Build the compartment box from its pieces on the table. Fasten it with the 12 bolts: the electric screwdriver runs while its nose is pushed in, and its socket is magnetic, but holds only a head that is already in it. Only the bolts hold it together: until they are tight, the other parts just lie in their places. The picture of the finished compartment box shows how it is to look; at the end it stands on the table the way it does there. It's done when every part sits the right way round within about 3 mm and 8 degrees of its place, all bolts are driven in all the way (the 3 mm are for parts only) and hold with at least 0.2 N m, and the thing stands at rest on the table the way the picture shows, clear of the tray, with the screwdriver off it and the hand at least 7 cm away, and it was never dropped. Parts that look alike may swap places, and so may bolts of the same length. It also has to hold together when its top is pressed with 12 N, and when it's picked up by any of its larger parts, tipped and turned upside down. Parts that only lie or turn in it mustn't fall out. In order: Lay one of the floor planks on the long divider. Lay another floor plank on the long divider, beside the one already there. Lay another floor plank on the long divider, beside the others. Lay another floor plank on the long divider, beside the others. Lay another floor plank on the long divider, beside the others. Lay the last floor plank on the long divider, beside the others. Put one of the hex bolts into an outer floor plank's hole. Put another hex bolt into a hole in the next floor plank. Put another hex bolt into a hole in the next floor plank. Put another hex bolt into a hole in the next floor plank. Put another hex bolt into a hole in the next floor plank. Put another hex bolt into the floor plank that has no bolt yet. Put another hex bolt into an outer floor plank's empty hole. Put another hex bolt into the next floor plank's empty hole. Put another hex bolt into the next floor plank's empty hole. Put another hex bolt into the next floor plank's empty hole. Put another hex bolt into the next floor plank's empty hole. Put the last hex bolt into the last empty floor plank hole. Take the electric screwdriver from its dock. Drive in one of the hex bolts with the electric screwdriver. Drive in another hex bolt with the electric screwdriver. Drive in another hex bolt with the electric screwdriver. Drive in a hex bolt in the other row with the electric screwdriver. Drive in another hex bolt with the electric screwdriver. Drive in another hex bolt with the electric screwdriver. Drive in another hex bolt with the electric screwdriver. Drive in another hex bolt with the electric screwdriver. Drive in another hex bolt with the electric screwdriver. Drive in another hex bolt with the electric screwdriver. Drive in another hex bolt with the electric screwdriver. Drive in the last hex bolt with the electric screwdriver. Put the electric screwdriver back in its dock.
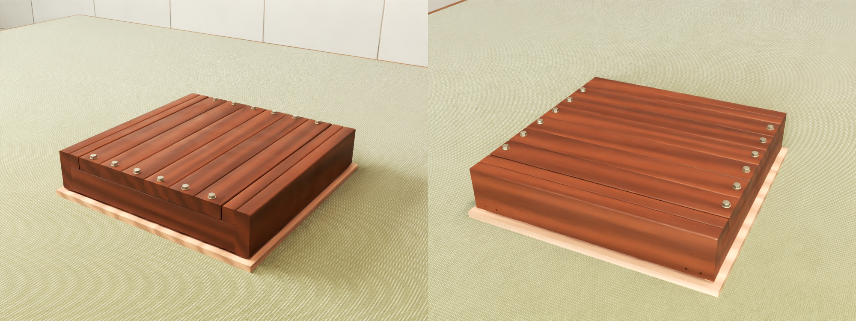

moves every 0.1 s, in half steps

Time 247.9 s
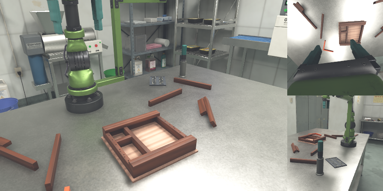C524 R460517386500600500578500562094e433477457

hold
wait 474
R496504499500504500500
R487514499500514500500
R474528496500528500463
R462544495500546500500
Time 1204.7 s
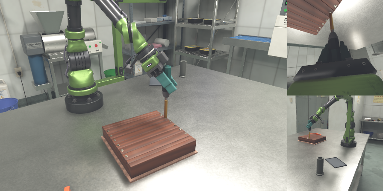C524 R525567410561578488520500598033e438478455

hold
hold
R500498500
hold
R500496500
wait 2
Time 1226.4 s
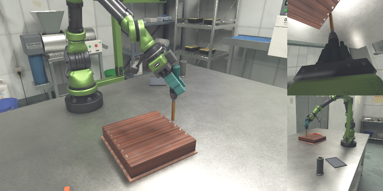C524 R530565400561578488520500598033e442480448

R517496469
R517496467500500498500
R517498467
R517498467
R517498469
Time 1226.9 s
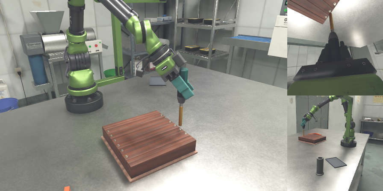C524 R535564391562578488520500598033e446482442

R516496470
R514496472
R510496479
R506500488
hold
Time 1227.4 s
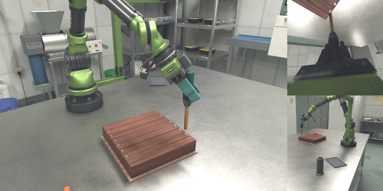C524 R538564386562578488520500598033e448484437

hold
R500498500
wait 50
R500502500
R500506500
R500510500
R500512500
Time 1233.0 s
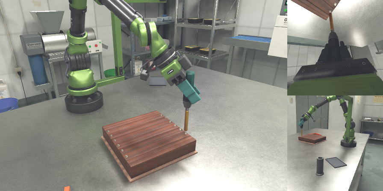C524 R538565385562578488520500598033e449485437

R500510498
hold
R500500500
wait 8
R500500500
R500502500
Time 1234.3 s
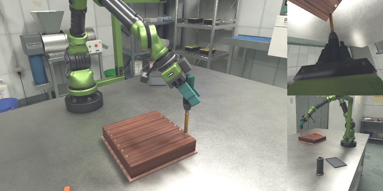C524 R538567385562578488520500598033e449485436

R500504500
R500506500
R500506500
R500508500
hold
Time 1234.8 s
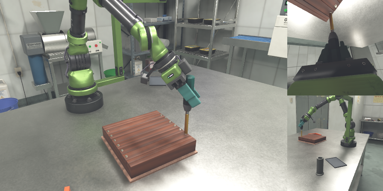C524 R538568385562578488520500598033e449485435

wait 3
R498508500
hold
R500506500500500500500
hold
R502506501
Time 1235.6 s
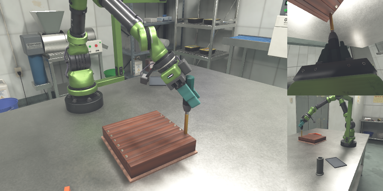C524 R538568385561578487520500598033e449485435

hold
hold
hold
hold
Re493504489
R500508502
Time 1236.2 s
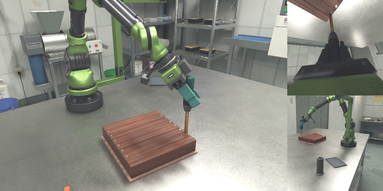C524 R538568385562578487520500598033e449486435

R499508504
hold
R501508504
hold
hold
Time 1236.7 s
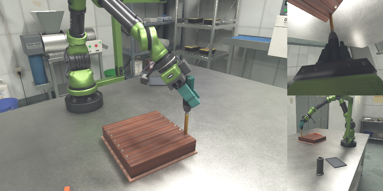C524 R538568386562578487520500598033e448486434

hold
hold
hold
hold
hold
hold
hold
R500502500
hold
hold
hold
R500502500
hold
R500500500
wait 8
R500502502
R500504502
R500506500
R500508500
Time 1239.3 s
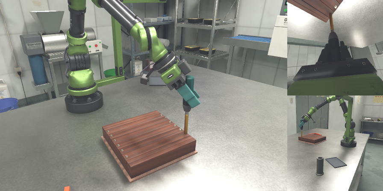C524 R538568386562578487520500598033e448486434

R500510500
hold
hold
R500510500
hold
